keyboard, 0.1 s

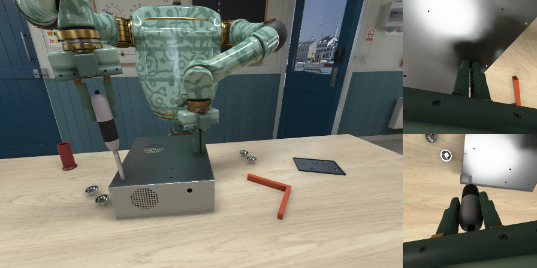R -208 95 387, 8 100 5, 89 -9 45, 31. L -10 245 523, 0 100 0, 89 0 45, 5. Base. Camera 364, 0 35 94, 100 1 0

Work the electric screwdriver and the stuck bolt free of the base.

R> x31 L> x1
